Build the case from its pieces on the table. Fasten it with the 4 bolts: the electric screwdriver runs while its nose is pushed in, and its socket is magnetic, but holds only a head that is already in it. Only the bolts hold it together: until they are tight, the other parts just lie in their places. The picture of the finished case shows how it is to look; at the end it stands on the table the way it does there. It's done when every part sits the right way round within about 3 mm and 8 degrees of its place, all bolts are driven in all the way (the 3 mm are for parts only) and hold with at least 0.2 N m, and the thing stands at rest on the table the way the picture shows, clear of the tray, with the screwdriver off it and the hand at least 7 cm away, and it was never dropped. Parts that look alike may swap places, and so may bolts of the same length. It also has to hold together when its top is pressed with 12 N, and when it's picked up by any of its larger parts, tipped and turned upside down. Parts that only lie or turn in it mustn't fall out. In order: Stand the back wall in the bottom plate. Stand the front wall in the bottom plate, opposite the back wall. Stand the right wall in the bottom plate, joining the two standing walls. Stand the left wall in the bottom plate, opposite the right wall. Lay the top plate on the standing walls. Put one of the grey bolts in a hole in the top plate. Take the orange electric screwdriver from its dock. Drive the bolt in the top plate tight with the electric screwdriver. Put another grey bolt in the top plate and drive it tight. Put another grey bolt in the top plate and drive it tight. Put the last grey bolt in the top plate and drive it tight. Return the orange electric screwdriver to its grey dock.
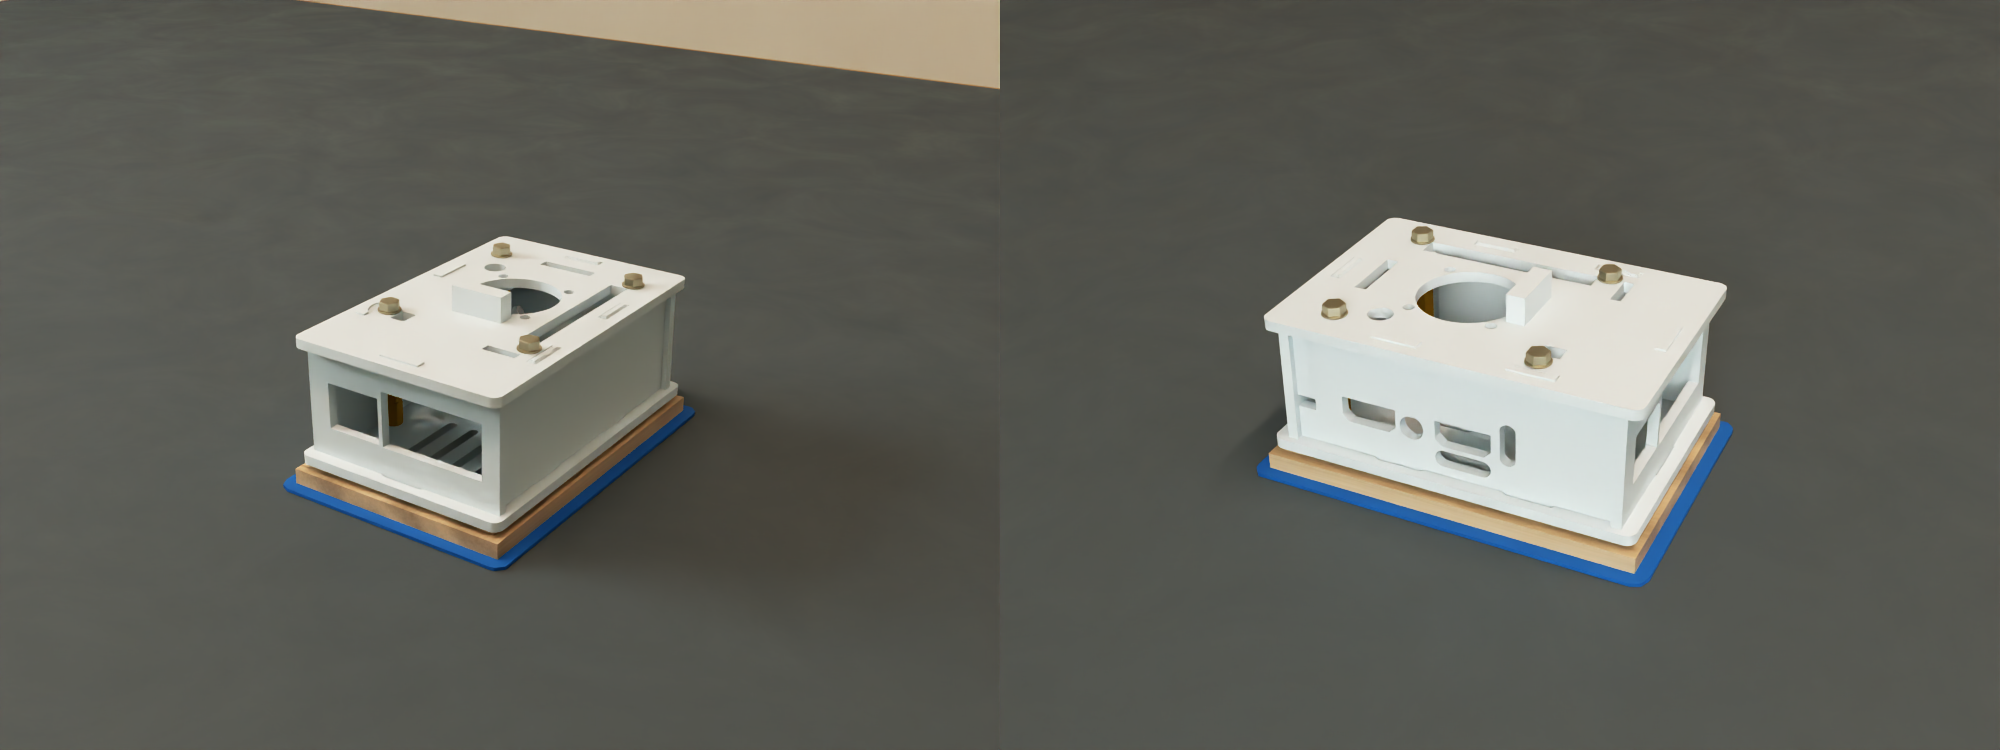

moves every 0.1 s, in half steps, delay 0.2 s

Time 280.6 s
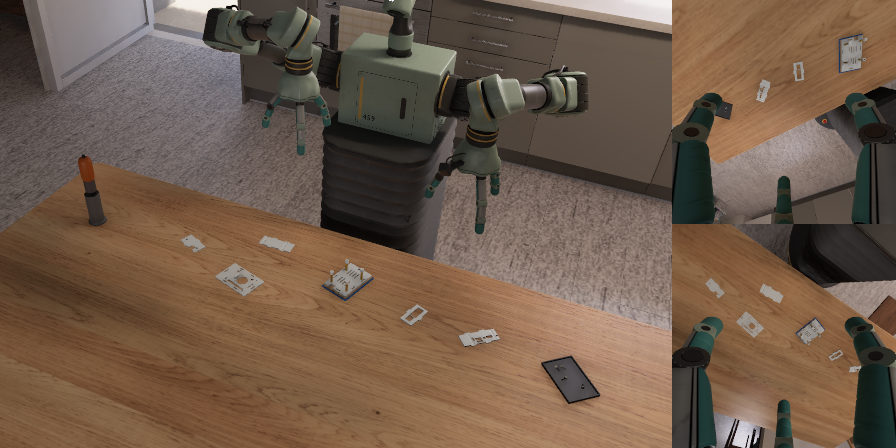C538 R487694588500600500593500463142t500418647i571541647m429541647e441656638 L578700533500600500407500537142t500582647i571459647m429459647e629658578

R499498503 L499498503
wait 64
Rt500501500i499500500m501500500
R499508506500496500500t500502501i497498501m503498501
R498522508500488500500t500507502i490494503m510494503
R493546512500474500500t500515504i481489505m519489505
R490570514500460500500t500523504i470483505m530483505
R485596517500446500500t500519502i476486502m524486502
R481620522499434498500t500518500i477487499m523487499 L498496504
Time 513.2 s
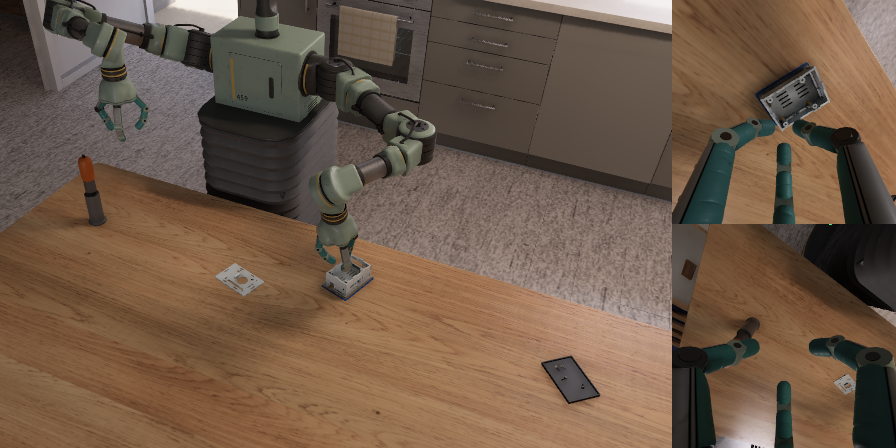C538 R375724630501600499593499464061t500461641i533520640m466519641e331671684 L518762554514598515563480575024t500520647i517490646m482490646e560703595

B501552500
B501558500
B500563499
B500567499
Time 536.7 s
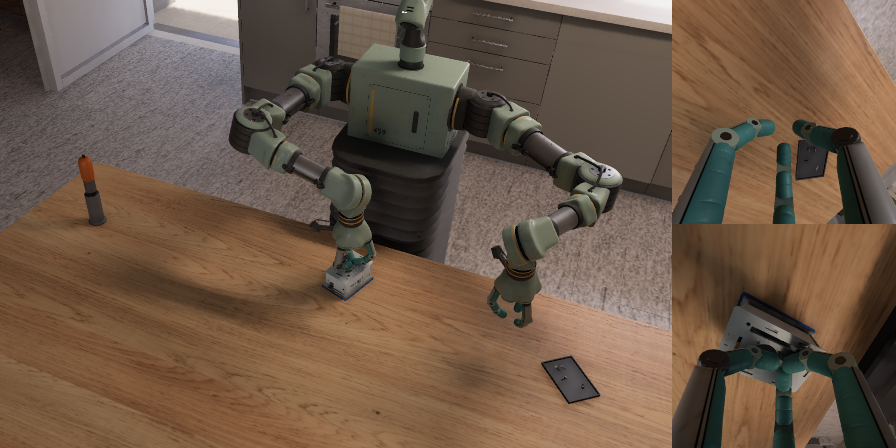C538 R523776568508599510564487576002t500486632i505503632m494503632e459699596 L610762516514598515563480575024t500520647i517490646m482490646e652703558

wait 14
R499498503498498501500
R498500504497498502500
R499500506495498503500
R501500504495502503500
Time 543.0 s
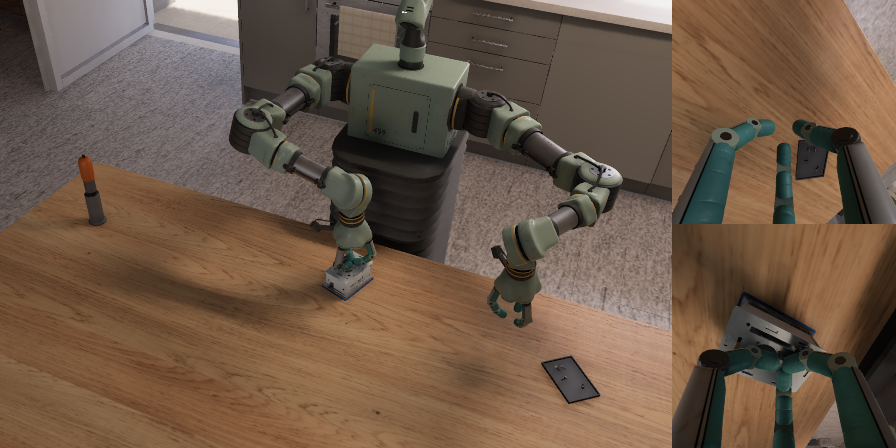C538 R523776568507599509564489576002t500486632i505503632m494503632e459699596 L610762516514598515563480575024t500520647i517490646m482490646e652703558

R502500503497506502500
R499500503497502502500
R498500504498496501500
R495500503498492501500
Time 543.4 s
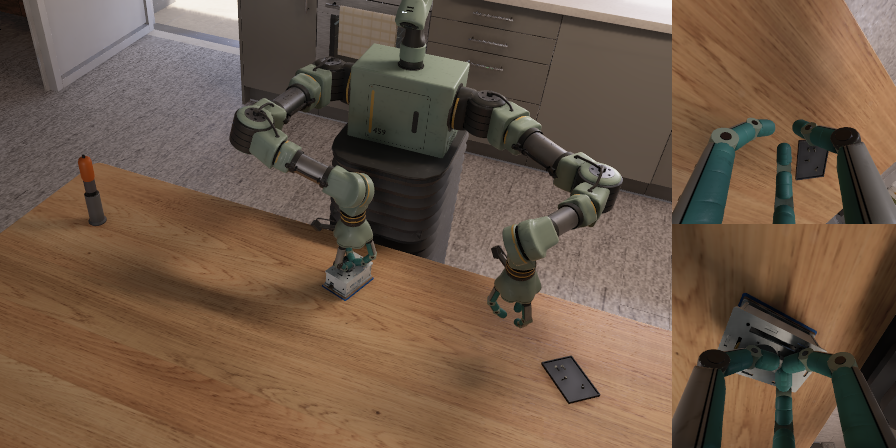C538 R523776568506600506566492575002t500486632i505503632m494503632e460698596 L610762516514598515563480575024t500520647i517490646m482490646e652703558

R495500503498492501500
R497500502498496501500
R498500501498502501500
R500500500500506500500
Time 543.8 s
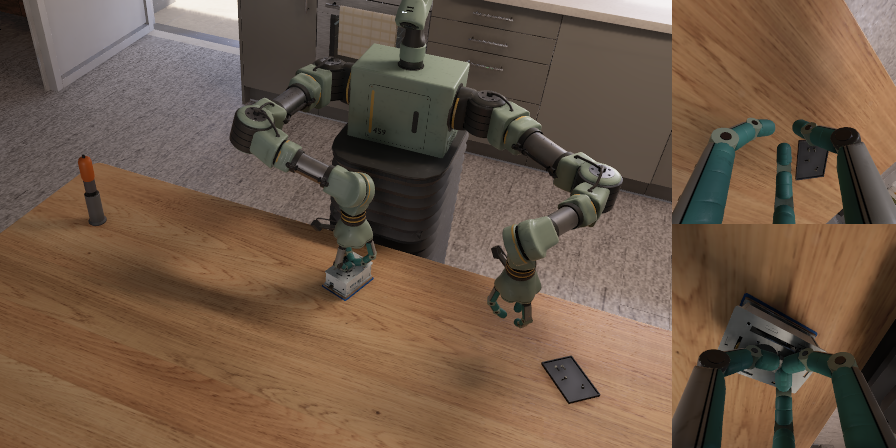C538 R523776568505600506564493577002t500486632i505503632m494503632e460698596 L610762516514598515563480575024t500520647i517490646m482490646e652703558

R503500501500510500500
R501500502500504500500
R499500503498498501500
R498500504
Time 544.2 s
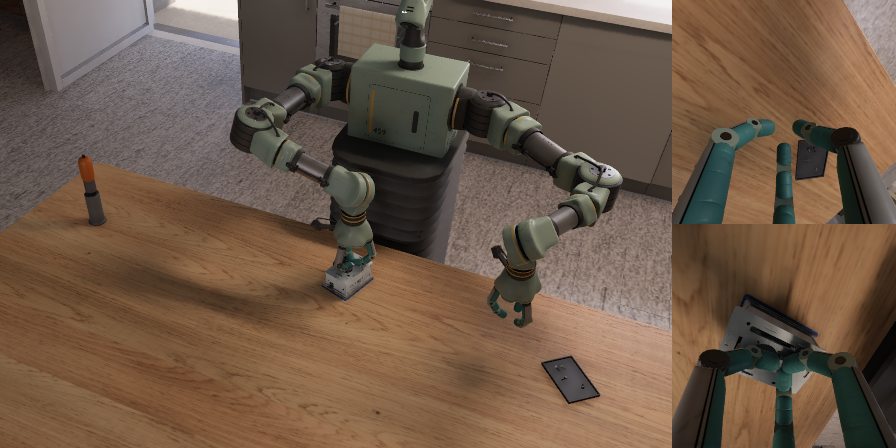C538 R523776568505600505565493575002t500486632i505503632m494503632e460698596 L610762516514598515563480575024t500520647i517490646m482490646e652703558

R499500506
R501500504498500501500
hold
hold
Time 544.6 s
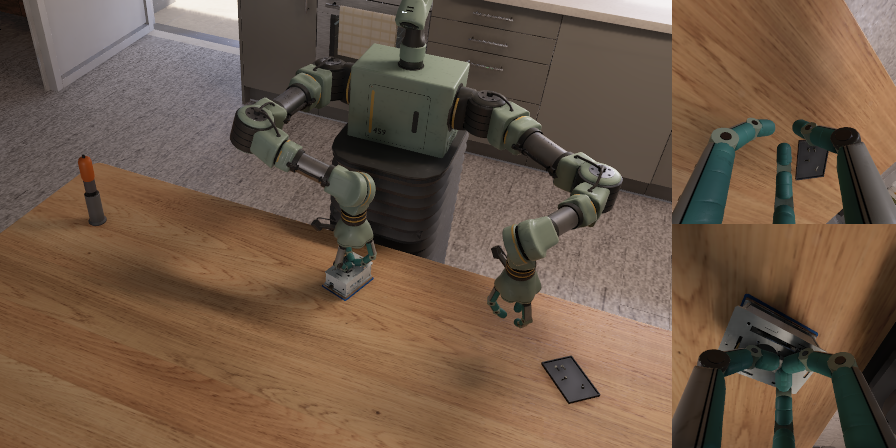C538 R523776568504600505564494576002t500486632i505503632m494503632e460698596 L610762516514598515563480575024t500520647i517490646m482490646e652703558

hold
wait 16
R499498503503500498500
R499496503507500495500
R499494503508500494500
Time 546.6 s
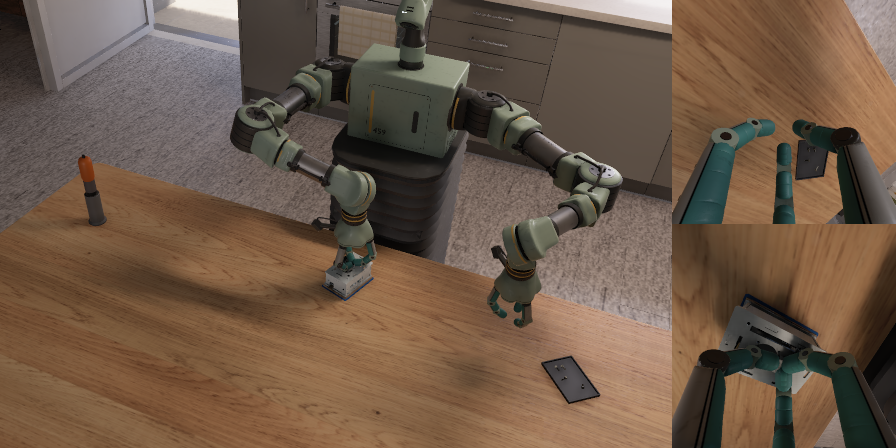C538 R523776568504600504565494576002t500486632i505503632m494503632e460698596 L610762516514598515563480575024t500520647i517490646m482490646e652703558

R499494503507500493500
R499494503505500494500
hold
R499498503500498500500
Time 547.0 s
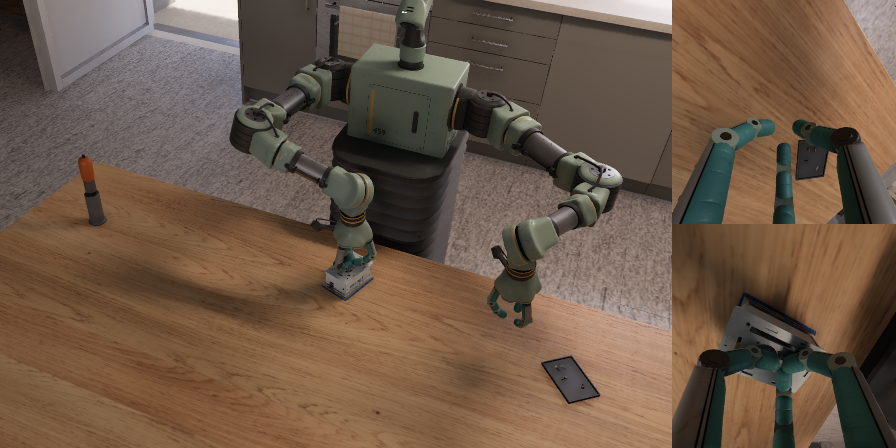C538 R523776568507599508564489576002t500486632i505503632m494503632e459699596 L610762516514598515563480575024t500520647i517490646m482490646e652703558

R499500503497498502500
hold
R501500502495504503500
R501500502
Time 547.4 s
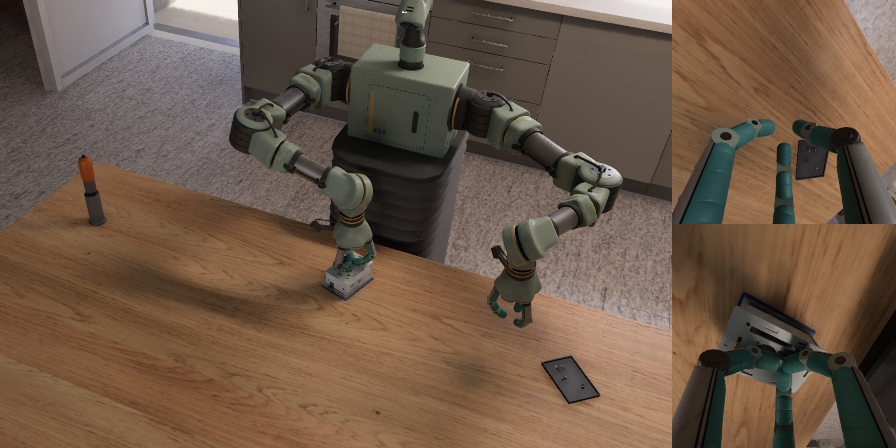C538 R523776568507599508564490576002t500486632i505503632m494503632e459699596 L610762516514598515563480575024t500520647i517490646m482490646e652703558

R501500502497506502500
R499500503497502502500
R497500502498498501500
R495500503498494501500
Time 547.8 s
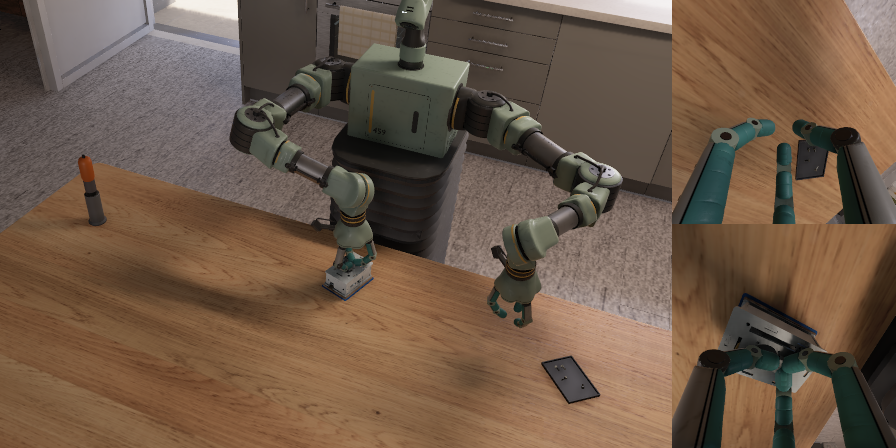C538 R523776568506600506566492575002t500486632i505503632m494503632e460698596 L610762516514598515563480575024t500520647i517490646m482490646e652703558

R492500503498492501500
R494500502
R498500501498500501500
R503498501498506501500
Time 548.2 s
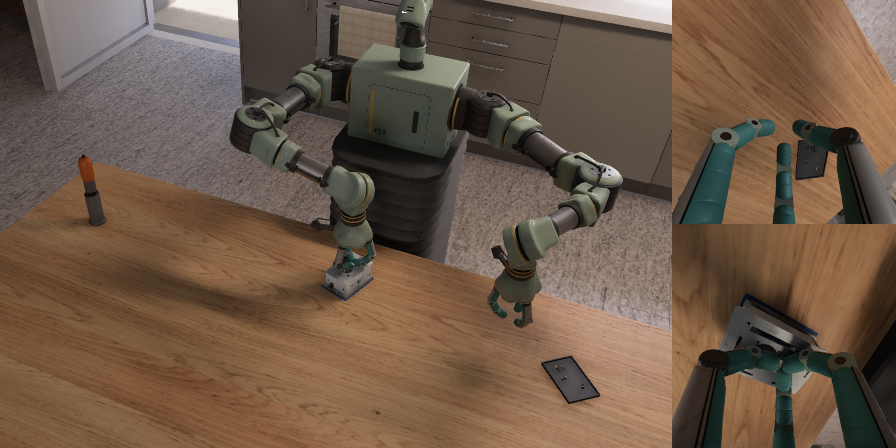C538 R522776568505600506564493577002t500486632i505503632m494503632e460698596 L611762516514598515563480575024t500520647i517490646m482490646e652703558

R506498501500510500500
R504500502500506500500
R501500504500498500500
R499500506498496501500
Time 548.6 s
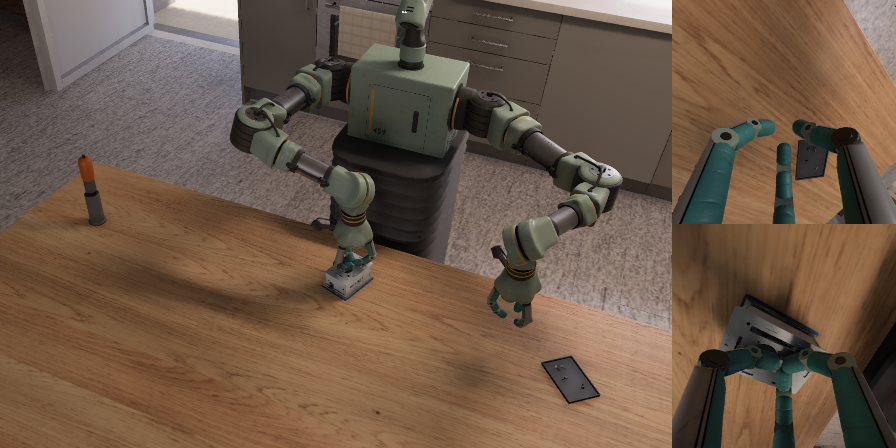C538 R523776568505600505566493575002t500486632i505503632m494503632e460698596 L610762516514598515563480575024t500520647i517490646m482490646e652703558

hold
R501498504
hold
R499498503
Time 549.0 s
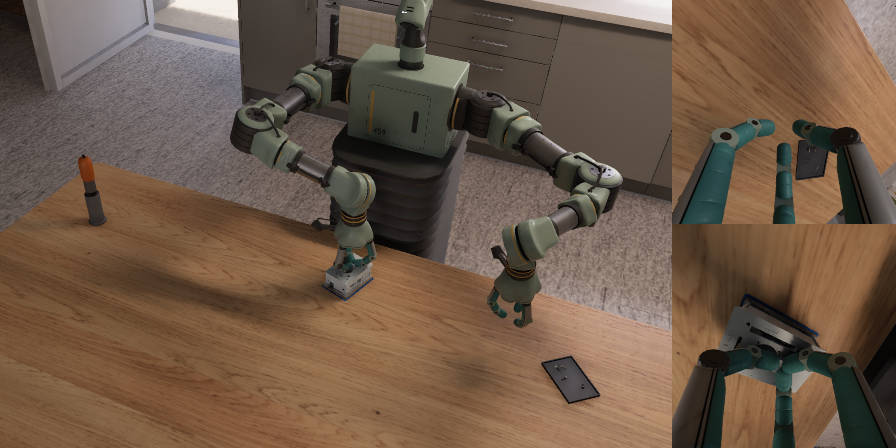C538 R523777568504600505564494576002t500486632i505503632m494503632e460698596 L610762516514598515563480575024t500520647i517490646m482490646e652703558

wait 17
Rt500505497i494496495m507496495
Rt500501499i498499499m502499499
Rt500499500i501500500m499500500
Rt500497500i502501500m498501500
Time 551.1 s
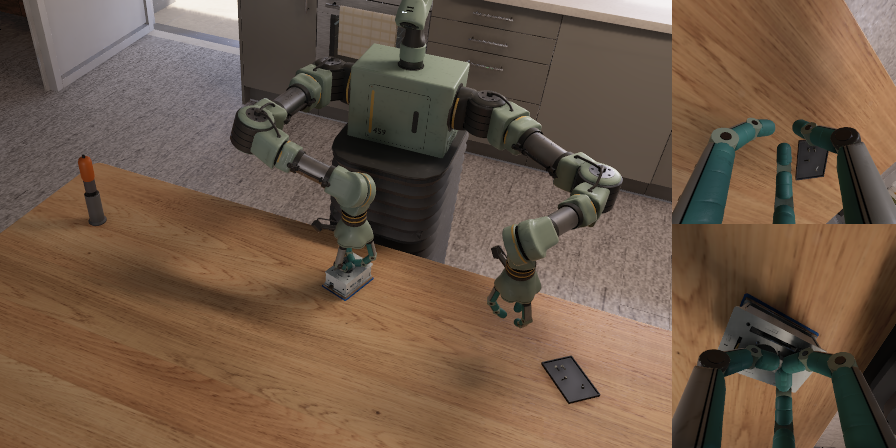C538 R523777568504600505564494576002t500486632i505503632m494503632e460698596 L610762516514598515563480575024t500520647i517490646m482490646e652703558

Rm498501500
hold
Rt500497500i505503500m495503500
Ri507504500m494504500
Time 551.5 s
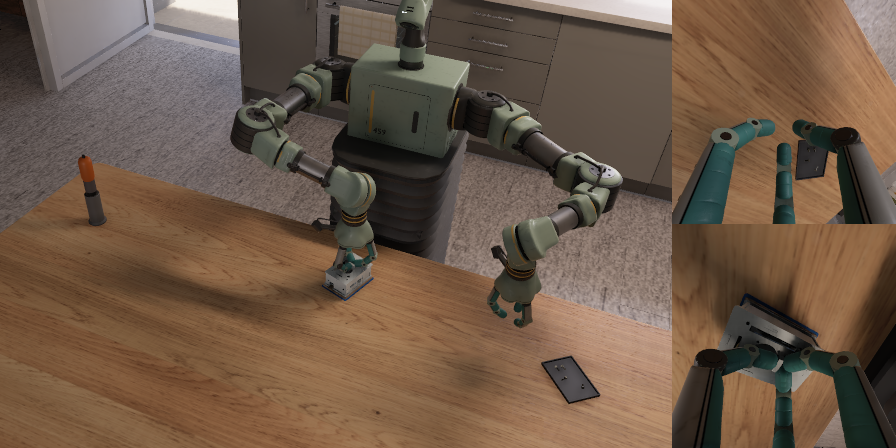C538 R523777568504600505564494576007t500483632i507504632m492504632e460698596 L610762516514598515563480575024t500520647i517490646m482490646e652703558

R499496503t500500501
Rt500502500i504503500
Rt500499500i504503500m496503500
R498494504t500498500
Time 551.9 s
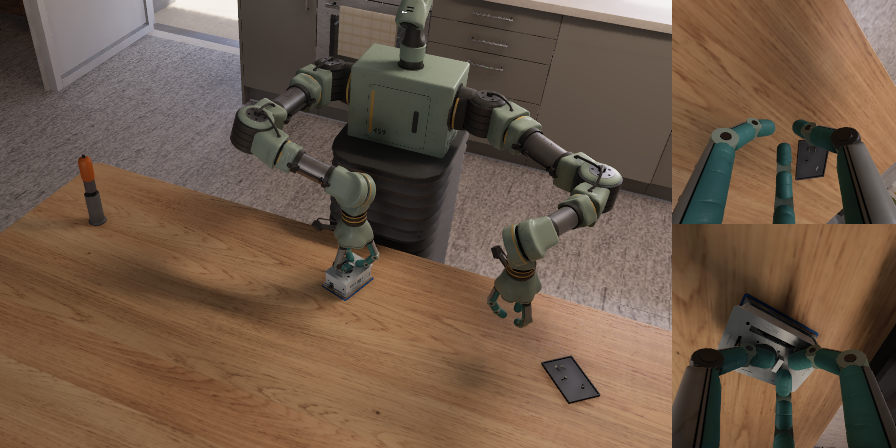C538 R523777568504600505564494576017t500481632i513507632m487507632e460698596 L610762516514598515563480575024t500520647i517490646m482490646e652703558

R498490504t500497500i504502500m496502500
R497482502
R498474501
R500462500
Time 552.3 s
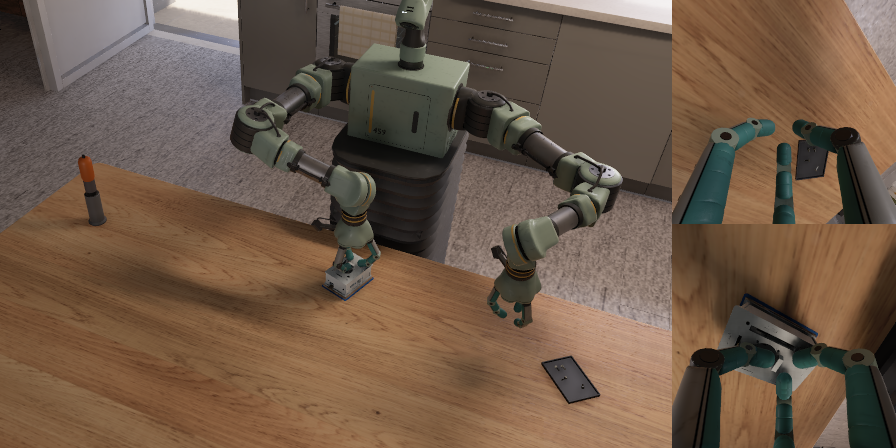C538 R523776568504600505564494576024t500480632i517510632m483510632e460698596 L610762516514598515563480575024t500520647i517490646m482490646e652703558

R500454500
R498448501
R498450504
R498464504
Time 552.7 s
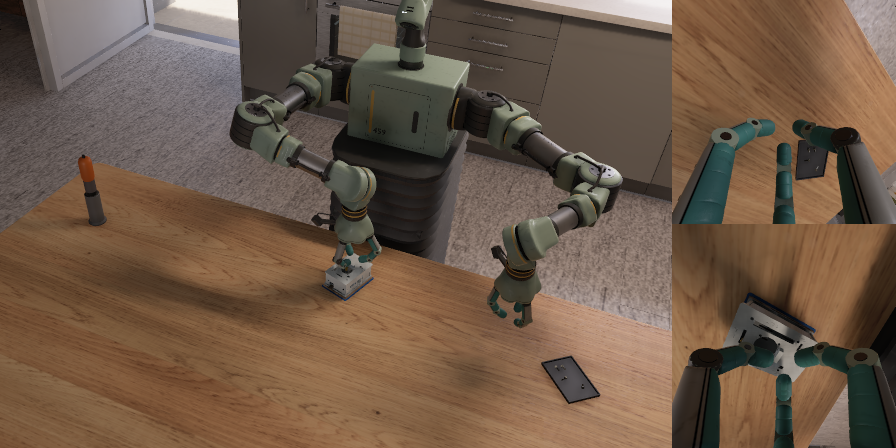C538 R523771568504600505564494576026t500479632i518510632m482510632e460694596 L610762516514598515563480575024t500520647i517490646m482490646e652703558

R499478503
hold
hold
hold
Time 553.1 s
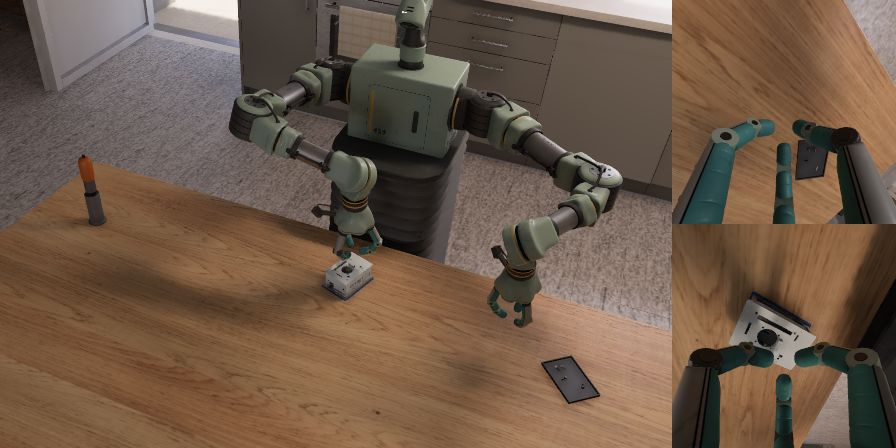C538 R523766568504600505564494576026t500479632i518510632m482510632e460691597 L610762516514598515563480575024t500520647i517490646m482490646e652703558

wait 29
Lt500502501i502499501m498499501
Lt500516505i514492505m487492505
Lt500538506i533481506m468481506
Lt500550501i544475501m458476501
Lt500543495i541477495m459477495
